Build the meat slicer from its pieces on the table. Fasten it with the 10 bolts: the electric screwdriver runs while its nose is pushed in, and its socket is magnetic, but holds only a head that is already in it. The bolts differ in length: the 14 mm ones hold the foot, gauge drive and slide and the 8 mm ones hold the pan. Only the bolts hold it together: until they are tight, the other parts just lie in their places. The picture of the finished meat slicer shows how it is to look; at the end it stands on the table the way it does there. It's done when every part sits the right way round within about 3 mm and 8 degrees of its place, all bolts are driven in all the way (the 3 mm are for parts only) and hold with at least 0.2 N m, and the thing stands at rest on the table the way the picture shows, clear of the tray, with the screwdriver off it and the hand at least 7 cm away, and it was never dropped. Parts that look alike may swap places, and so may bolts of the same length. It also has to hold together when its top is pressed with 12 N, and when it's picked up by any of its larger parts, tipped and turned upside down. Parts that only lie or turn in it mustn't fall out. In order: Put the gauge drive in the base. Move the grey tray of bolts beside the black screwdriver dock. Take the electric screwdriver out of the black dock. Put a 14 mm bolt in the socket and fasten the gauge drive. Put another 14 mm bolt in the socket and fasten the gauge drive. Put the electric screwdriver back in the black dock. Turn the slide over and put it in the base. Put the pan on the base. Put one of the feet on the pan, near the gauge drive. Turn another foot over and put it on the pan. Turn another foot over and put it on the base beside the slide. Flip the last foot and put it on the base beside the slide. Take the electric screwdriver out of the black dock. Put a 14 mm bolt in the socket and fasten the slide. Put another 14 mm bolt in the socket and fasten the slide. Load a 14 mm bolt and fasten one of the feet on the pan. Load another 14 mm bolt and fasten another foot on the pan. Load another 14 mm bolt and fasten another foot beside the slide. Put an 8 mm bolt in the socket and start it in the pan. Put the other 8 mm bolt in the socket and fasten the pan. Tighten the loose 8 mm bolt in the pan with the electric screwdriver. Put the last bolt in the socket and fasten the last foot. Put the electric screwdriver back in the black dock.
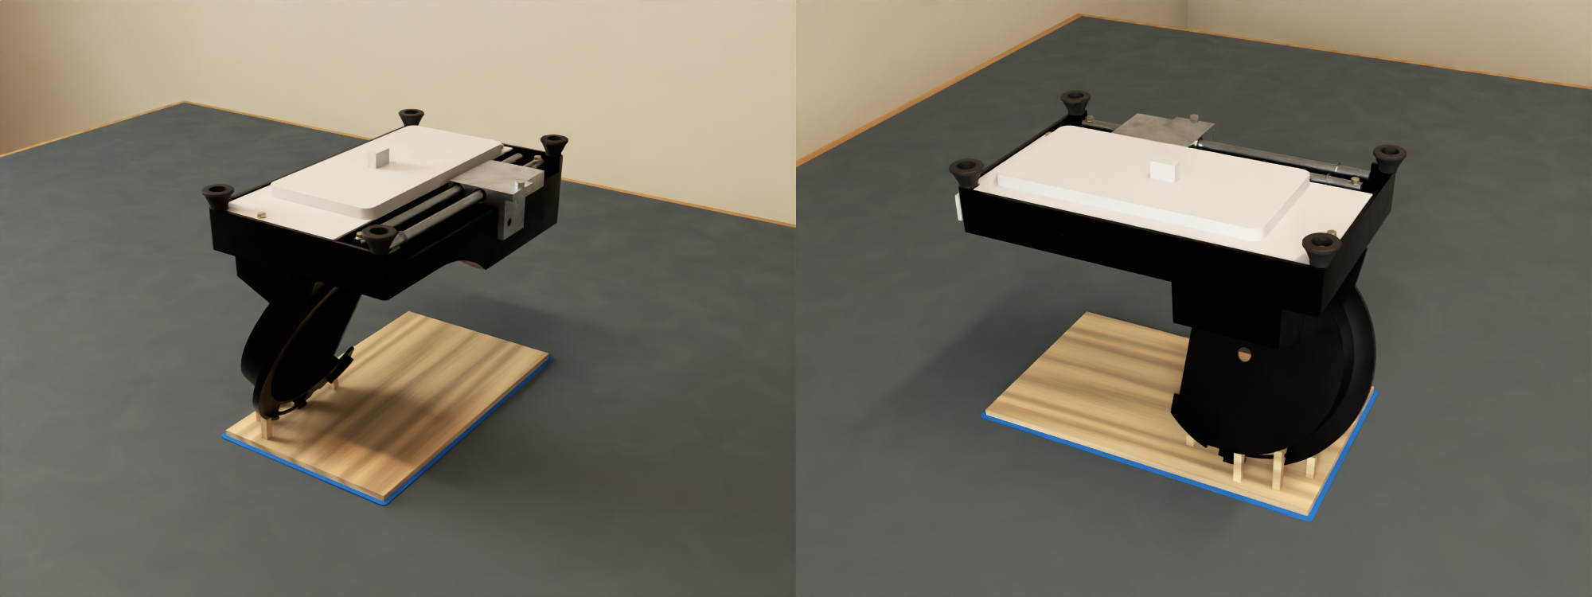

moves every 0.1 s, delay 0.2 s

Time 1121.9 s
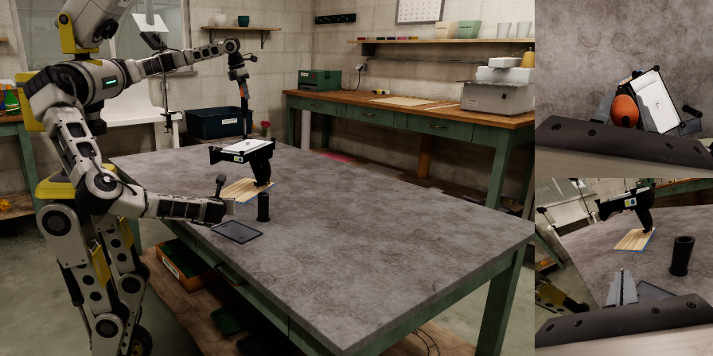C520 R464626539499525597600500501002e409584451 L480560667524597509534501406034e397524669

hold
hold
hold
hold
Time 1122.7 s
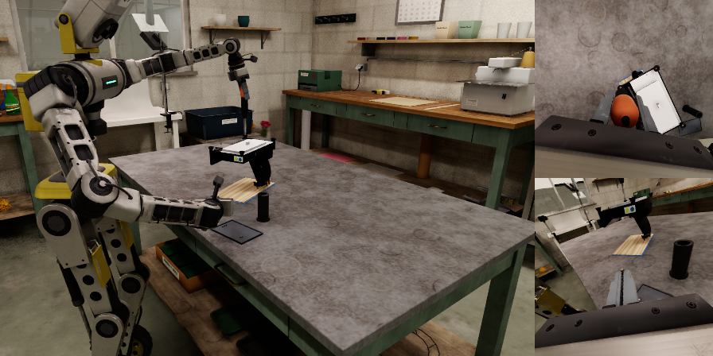C520 R463625540500521598600500500002e406586451 L480560667524597509534501406034e397524670

hold
hold
hold
L500505500
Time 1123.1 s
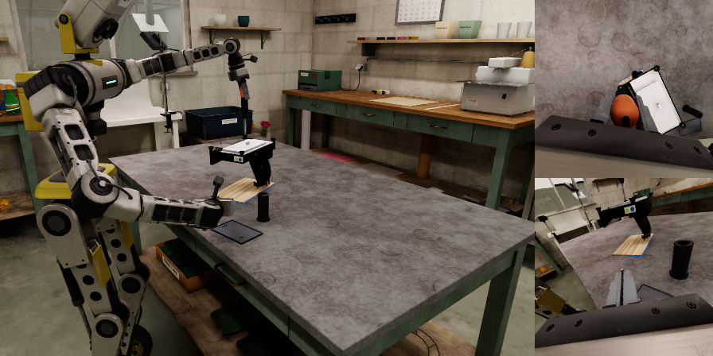C520 R463625540500521598600500500002e406586451 L480560667524597509534501406034e397524670

hold
hold
L500505500
hold
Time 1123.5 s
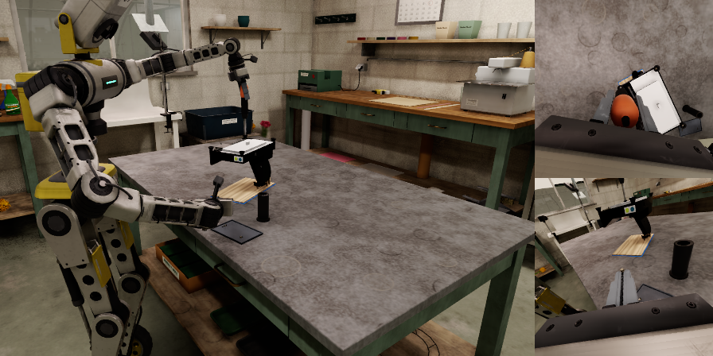C520 R463625540500521598600500500002e406586451 L480560667524597509534501406034e397524670

hold
L499505500
hold
L500505500
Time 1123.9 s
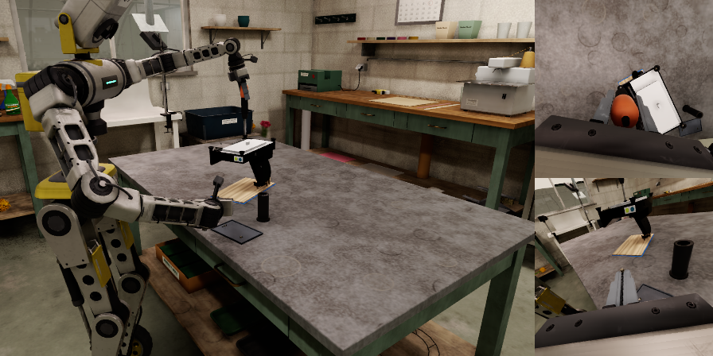C520 R463625540500521598600500500002e406586451 L480560667524597509534501406034e397524670

hold
hold
L500505500
hold
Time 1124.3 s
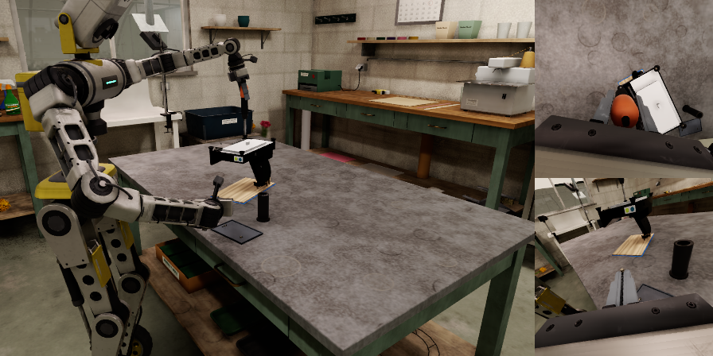C520 R463625540500521598600500500002e406586451 L480560667524597509534500406034e397524670

L499505500
hold
L500505500
hold
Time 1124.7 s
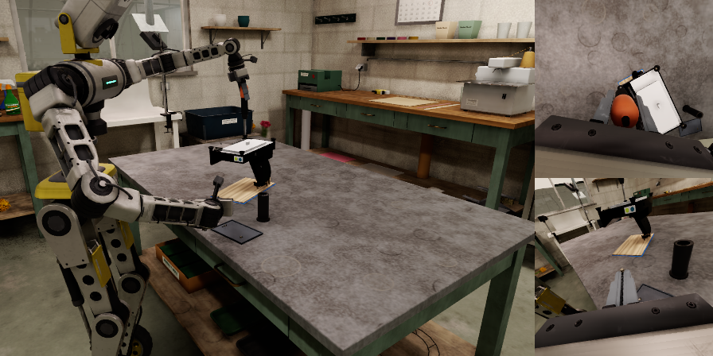C520 R463625540500521598600500500002e406586451 L480561667525596509534500406034e396524670

L500506500
hold
hold
hold
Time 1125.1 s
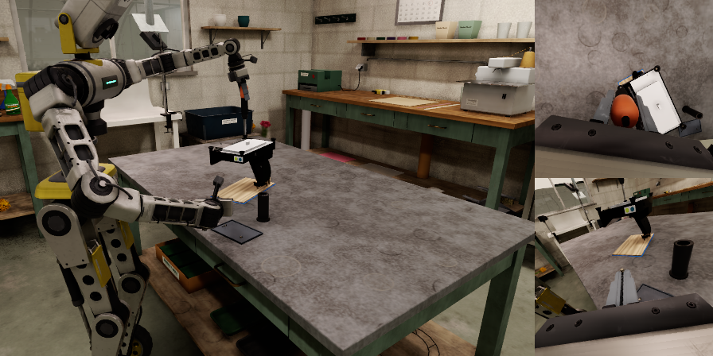C520 R463625540500521598600500500002e406586451 L480561668524597509535500406034e397524670

hold
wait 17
L500504500
L500503500
L500499500
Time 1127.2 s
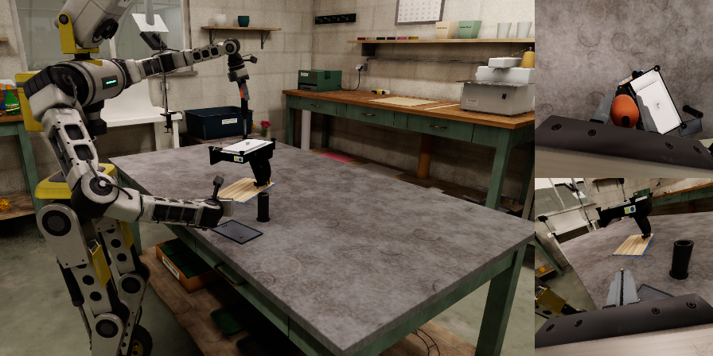C520 R463625540500521598600500500002e406586451 L480561667525596509534500406034e396524670

L500494500
L500489500
L499481500
L499476498
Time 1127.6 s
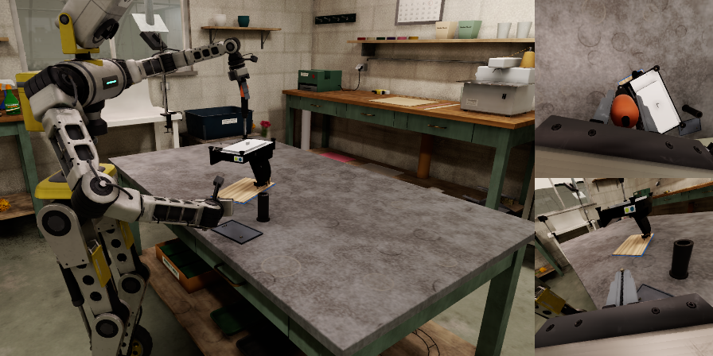C520 R463625540500521598600501500002e406586451 L480560668524597509534500406034e397524669

L500476497e503489497
R500501500 L500481491
L498487483
L496494472
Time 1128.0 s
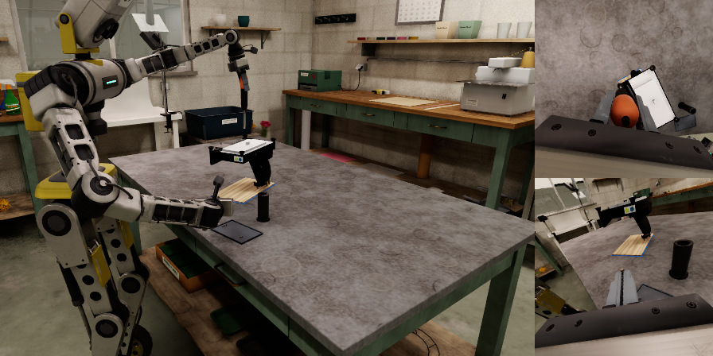C520 R463625540500521598600500500002e406586451 L480550667524597508534500406034e399521668

L495499462
L494503457
L493504455
L494504455
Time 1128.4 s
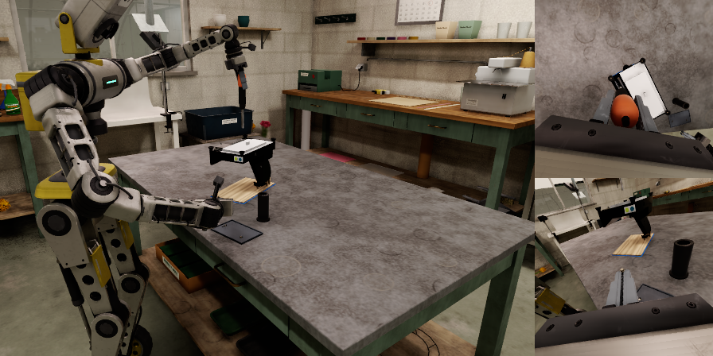C520 R463625540500521598600501500002e406586451 L478548653524597509534500406034e399520668

L495504456e511494494
L495503456
L495502456
L494503456
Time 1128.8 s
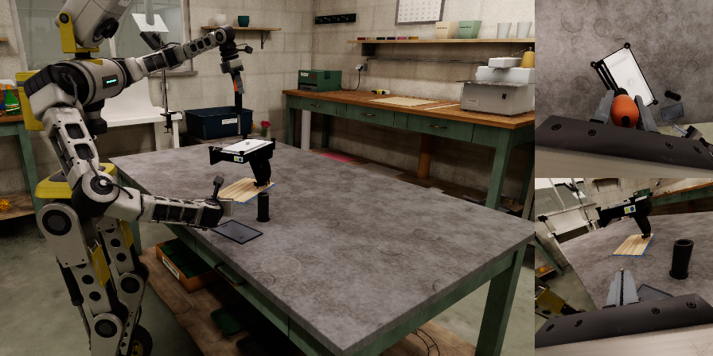C520 R463625540500521598600500500002e406586452 L476551633524597509534500406034e403519666

L493503455e516492487
L493503456
L495502457
L495503456
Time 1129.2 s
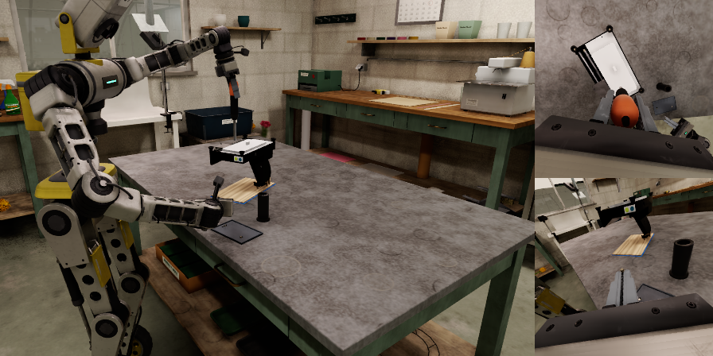C520 R463625540500521598600501500002e406586451 L473552614524597509534500406034e411516661

L494504456
L494505456
L494505456e521491474
L494505456
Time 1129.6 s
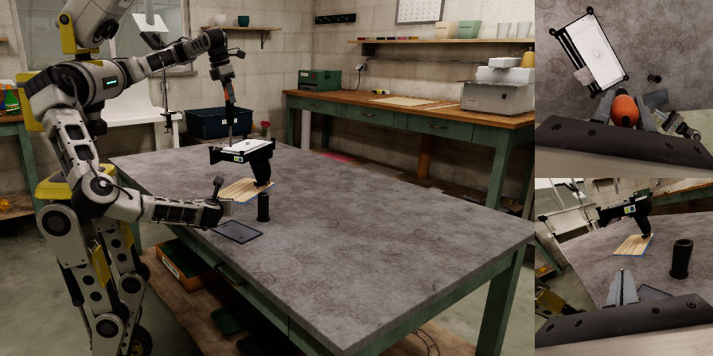C520 R463625540500521598600500500002e406586451 L471554594524597509534500406034e420513652

L494506456
L495508457
L496509458
L495511458
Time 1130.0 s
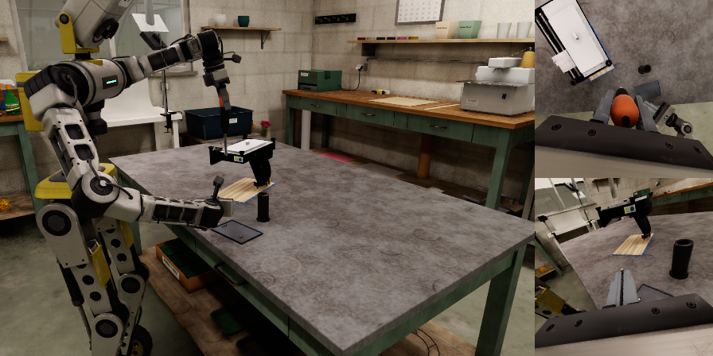C520 R463625540500521598600500500002e406586451 L468557575524597509534500406034e430510639

L495514459e515500465
L496518461
L496520463
L496521466
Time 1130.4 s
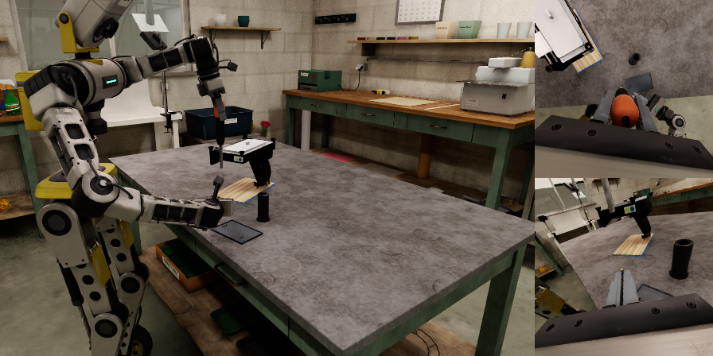C520 R463625540500521598600500500002e406586451 L466563556524597509534500406034e438510624

L497519471
L497514479
L498510488
L499505495
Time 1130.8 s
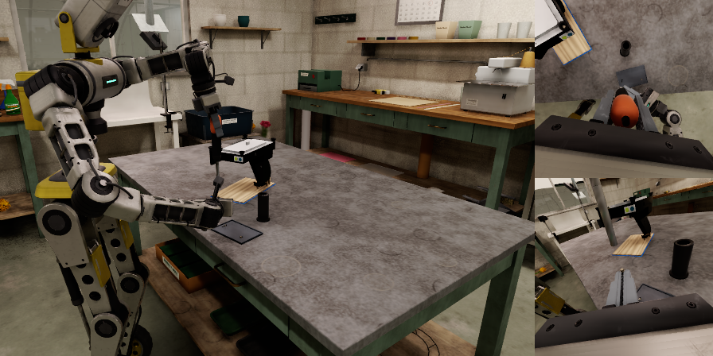C520 R463625540500521598600501500002e406586452 L465573542523597509534500406034e442514610

L500501498
hold
hold
hold
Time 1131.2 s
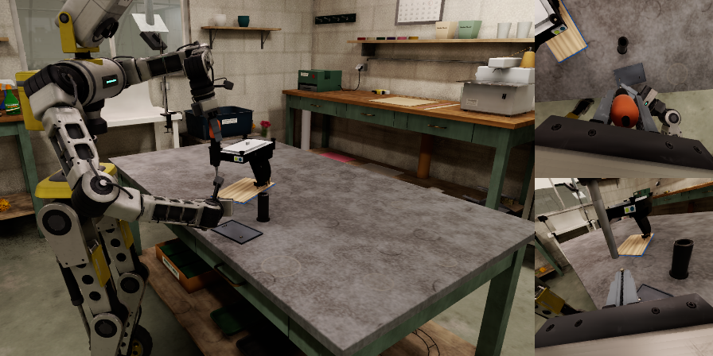C520 R463625540500521598600500500002e406586452 L465575540524597508534500406034e443516607

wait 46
L500502501
L501506501e500500500
L501509501
L501509501
L501509501
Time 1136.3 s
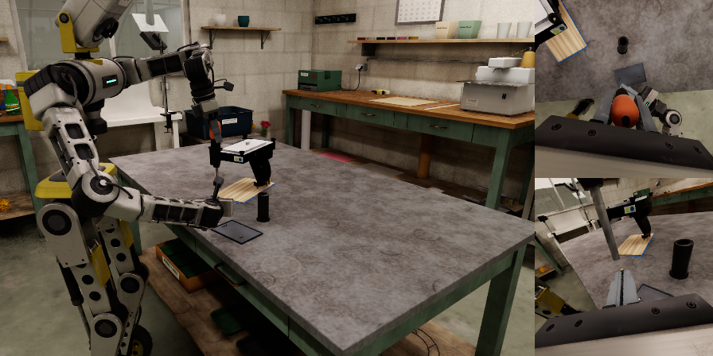C520 R463625540500521598600500500002e406586452 L465576540524597509534500406034e443516607

R500499500 L500506501
L500503500
L500502500
L500502500
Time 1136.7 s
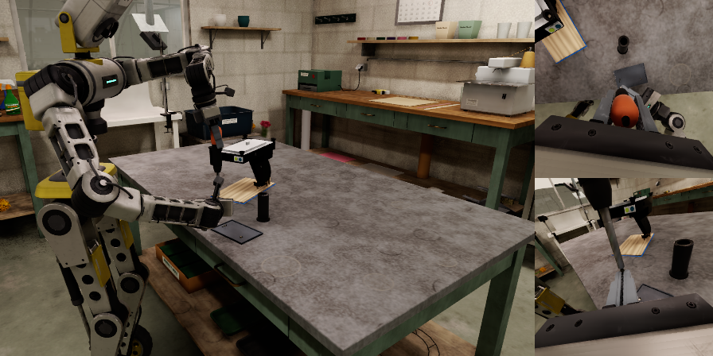C520 R463625540500521598600501500002e406586452 L465580541524597509534500406034e443518607

L500502500
hold
hold
hold
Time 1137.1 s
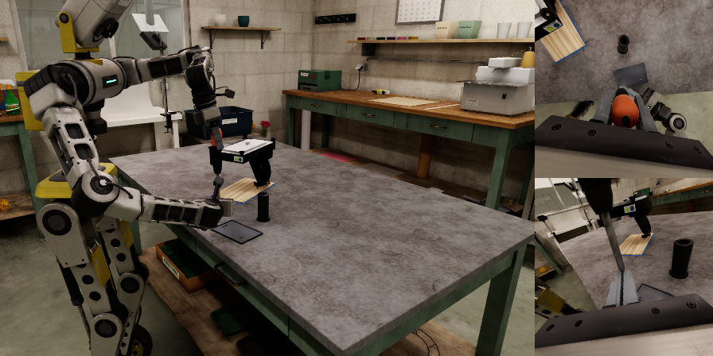C520 R463625540500521598600501500002e406586452 L465581541524597508534500406034e443519607

hold
hold
hold
hold
hold
hold
R500499500501500500500
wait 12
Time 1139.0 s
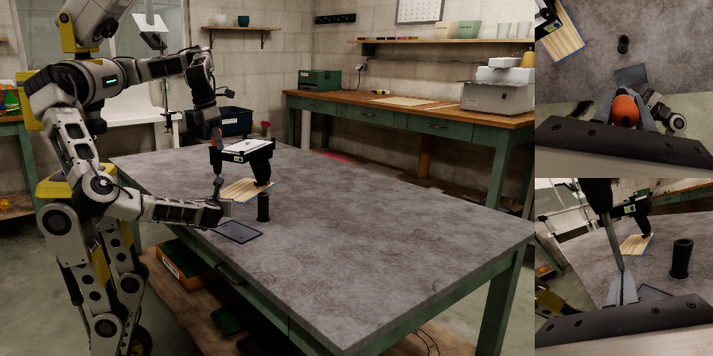C520 R463625540500521598600501500002e406586452 L465581541524597509534500406034e443519607

hold
L500500499
L500500498
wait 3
L500501500500503500500
L500501500500508500500
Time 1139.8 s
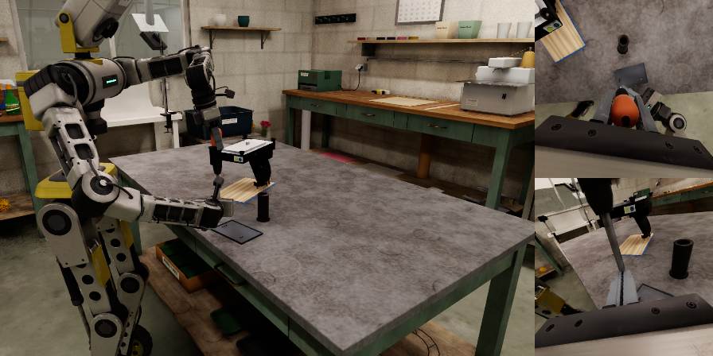C520 R463625540500521598600501500002e406586452 L465581540524597509534500406034e443519606

L500501500499516500500
L500500499500523500500
L500500499500527500500e498500511
L500500498500529500500
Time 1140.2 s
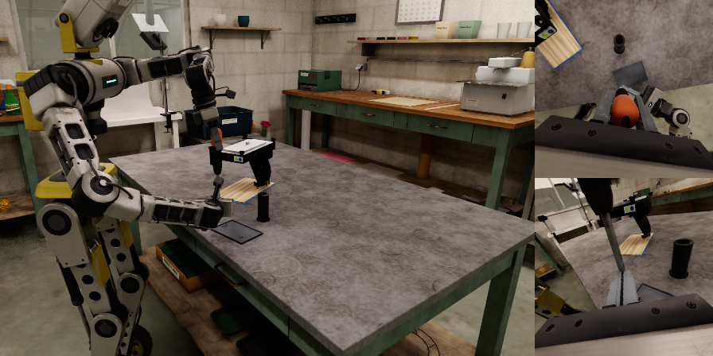C520 R463625540500521598600501499002e406586452 L465581540525597505521500402034e443519608

L500499498500529500500
L499499498500529500500
L499500498500529500500
L499500498500528500500e499502509
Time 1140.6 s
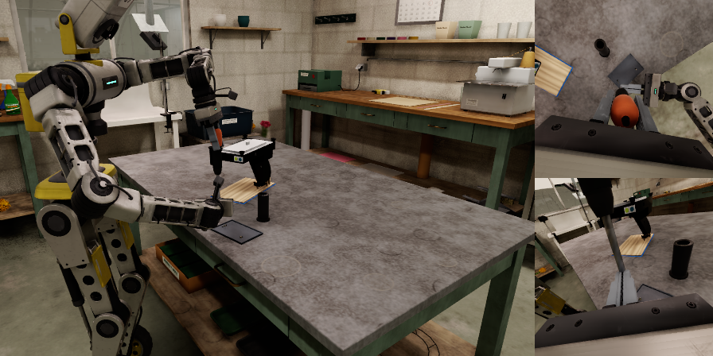C520 R463625540500521598600500499002e406586451 L465581539525597495478500402034e443520614

L499500498500525500500
L499500499500519500500
L499500500500503500500
L500500501500487500500
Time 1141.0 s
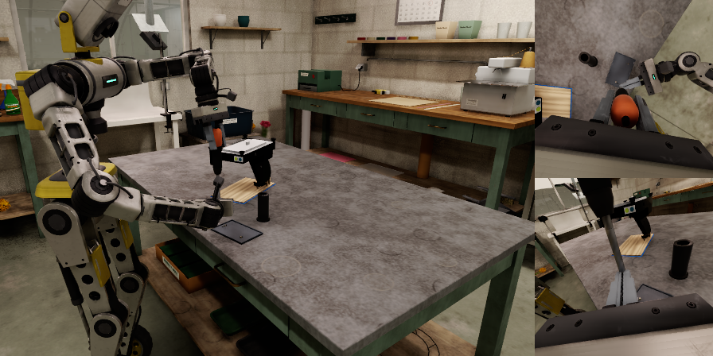C520 R463625540500521598600500500002e406585452 L465582539520597485440500420034e442522618

L500500501500482500500
L500501501500484500500
L500500500500491500500
L500500500500497500500
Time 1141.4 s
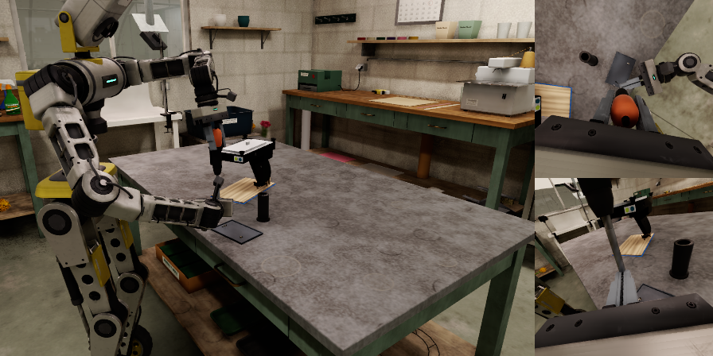C520 R463625540500521598600501500002e406585452 L465582539522597487448500415034e442522617

hold
hold
hold
hold
hold
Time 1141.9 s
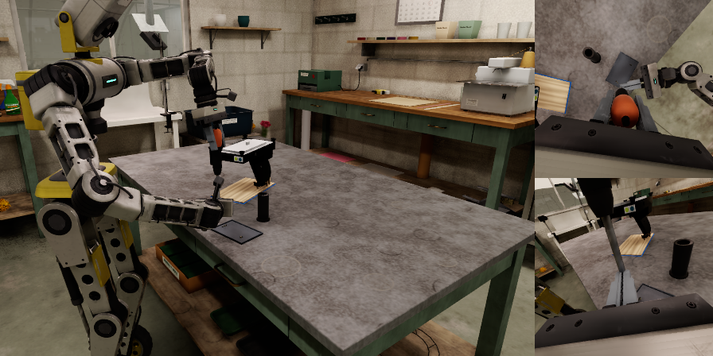C520 R463625540500521598600501500002e406585452 L465582539523597489455500411034e442522616

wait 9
R500499500500500500514
R500499500500500500513
hold
hold
hold
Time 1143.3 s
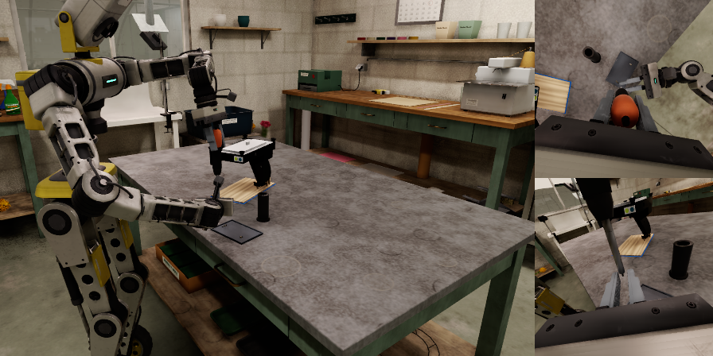C520 R464625540500521598600500500015e406585452 L465582539522597489455500411034e442522616

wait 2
L500497500
L500495500
L500492499
L500490499
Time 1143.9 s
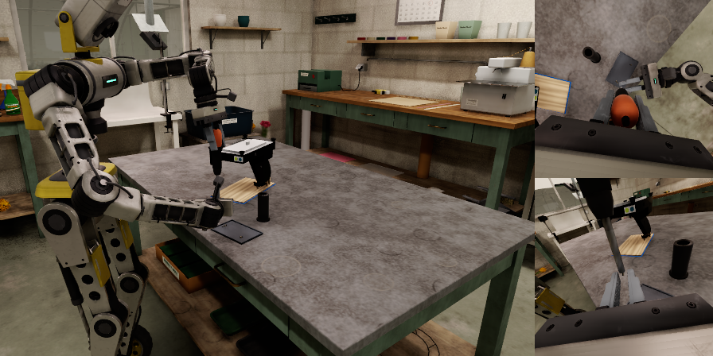C520 R463625540500521598600501500015e406585452 L465582539522597489455500411034e442522616

L500488500
L500488500e498491500
L500490500
L500492500
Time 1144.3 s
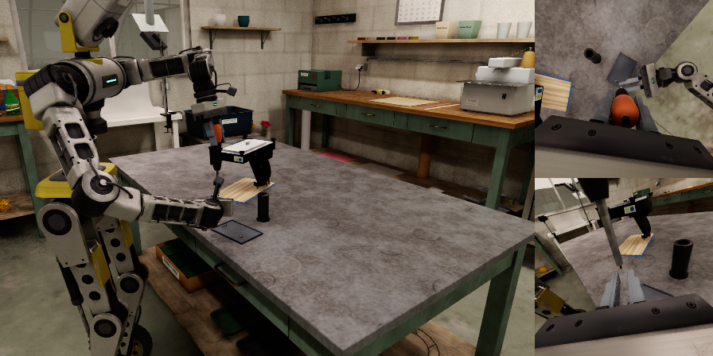C520 R463625540500521598600501500015e406585452 L465577539522597489455500411034e442520616

hold
hold
hold
hold
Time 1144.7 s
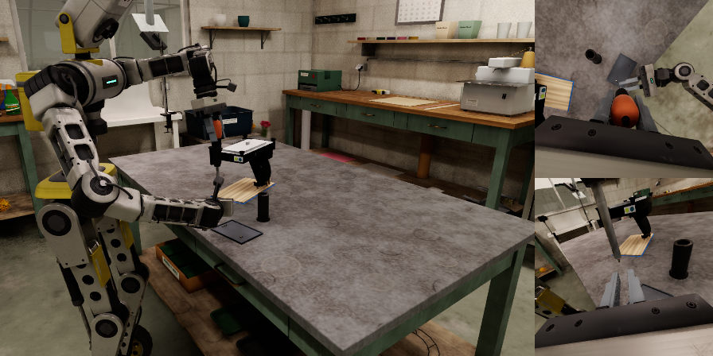C520 R463625540500521598600501500015e406586451 L465575539523597489455500411034e442518616

hold
hold
hold
hold
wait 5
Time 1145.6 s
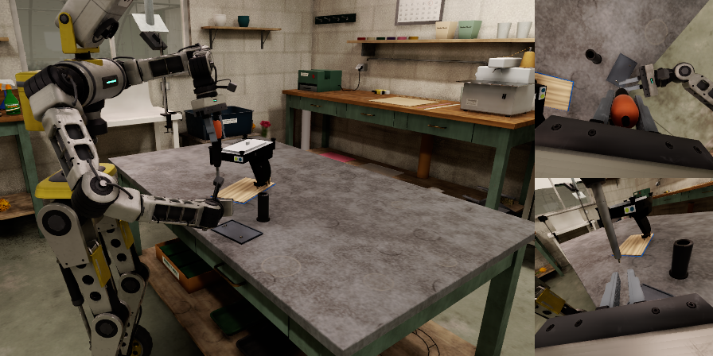C520 R463625540500521598600501500015e406586451 L465575539523597489455500411034e442518616

hold
hold
hold
hold
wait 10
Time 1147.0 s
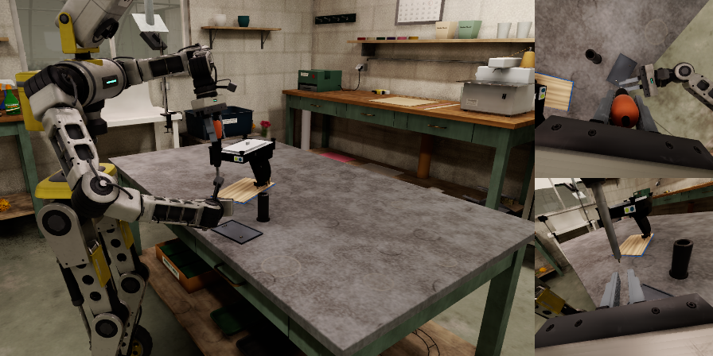C520 R463625540500521598600501500015e406586451 L465575539523597489455500411034e442518616

hold
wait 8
L500498500
R499501498499497500500 L500494502500499500500
R497502496497493500503 L501488505500498500500
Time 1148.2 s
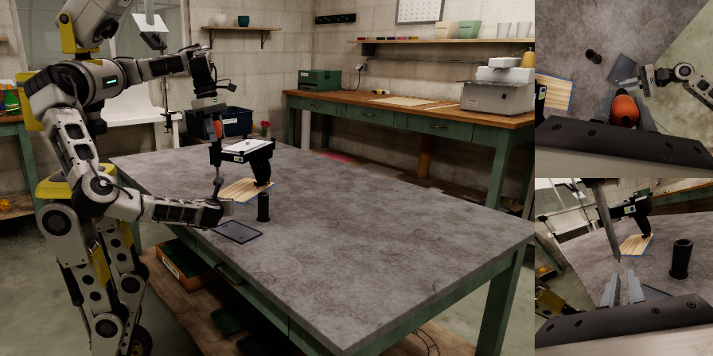C520 R463625540500521598600501500015e406586451 L465575539523597489455500411034e442518616

R496502492493487499500 L503479512500496500500
R495502488490482498496 L505472518500494500500
R495503484488478497500e529480507 L508467526500492500500
R495503482486475496500 L510466532500491500500
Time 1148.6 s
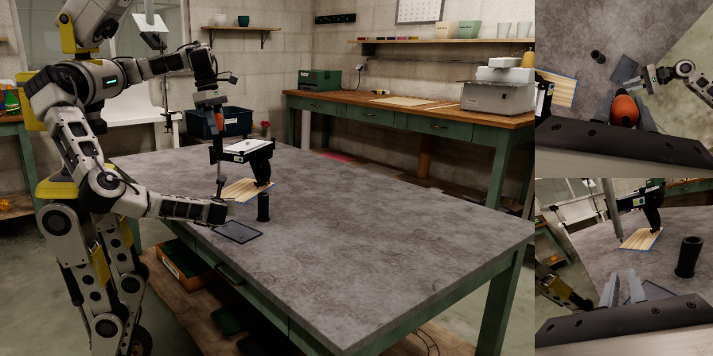C520 R462626537486528595599500514018e410584452 L466569542523597490459500409034e441516618

R496502481486473494500 L512470536500491500500
R496503481487473493500 L513477538500492500500e487491525
R497503480487474492500 L514482541500492499500
R499502479488474490500 L515486544500491500500
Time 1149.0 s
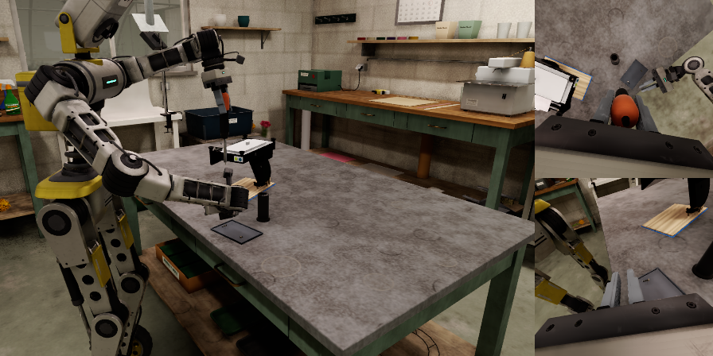C520 R460627529456548576586499550013e423575457 L471555557524597493472500404034e436510628

R502501479490473489503 L516489546500491500500
R505501479491473489497 L516492546500491500500
R508502482492473488500 L516495546501491500500e485502521
R511502485493474487500 L516498546501492500500
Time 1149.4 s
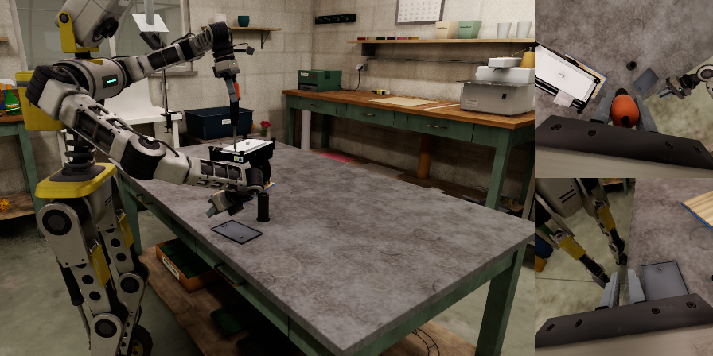C520 R460628520440566545559499580013e431568464 L478550577525597496485499401034e430510639

R514501490494474486500 L515500546500492500500
R516501494496474485500e510485514 L514501546500491500500
R516501499498474485500 L514501547500491500500
R516501502499473485500 L514500547500491499500
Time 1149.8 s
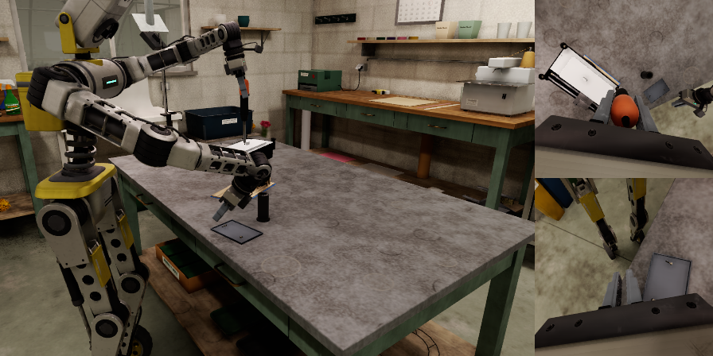C520 R465629514444581514522499597010e437562471 L485550597525597499498500400034e424512648

R516502504500474485500 L514502546500491500500
R516501507502474486500 L516502546501491500500
R516501508504474486500 L516501546501492500500e494501505
R516500510505474486500 L515500547500492500500
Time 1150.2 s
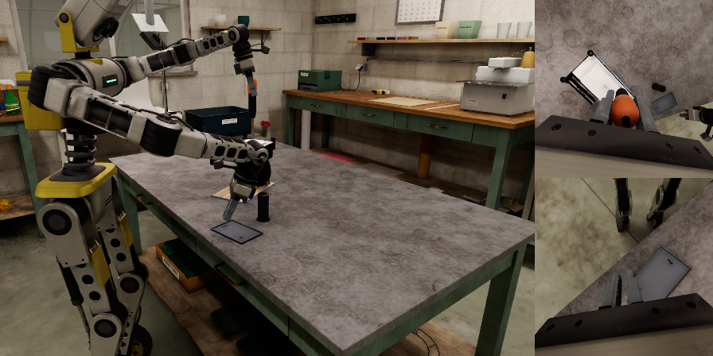C520 R472629515462592494482499598010e440558475 L491551618525597502511500401034e419515654

R515500511506474487500 L515498547500491499500
R514500512508474488500e501494494 L515498546500491499500
R513500512508477489500 L513499541500492500500
R511500511507480491500 L511501535501493500500
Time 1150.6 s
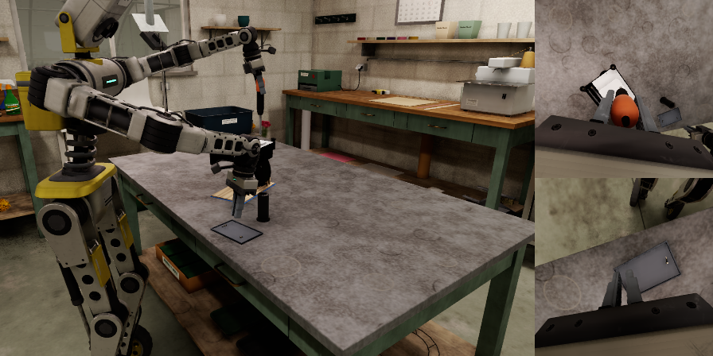C520 R479630520485599492444499583010e440556474 L498551639524597506524500403034e418516656

R507500508506486494500 L508504524501495500500
R505500504504492496500 L505507514
R502500502502496498500 L502507507500499499500
R500500500 L500506502
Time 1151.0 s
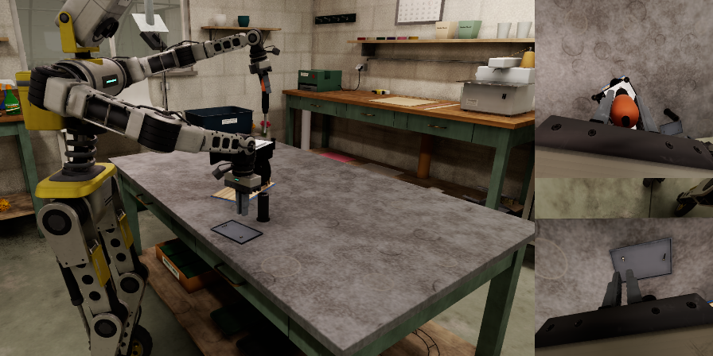C520 R484630524499600499424499565010e440555472 L503553653523597508533500406034e420516654

hold
hold
hold
hold
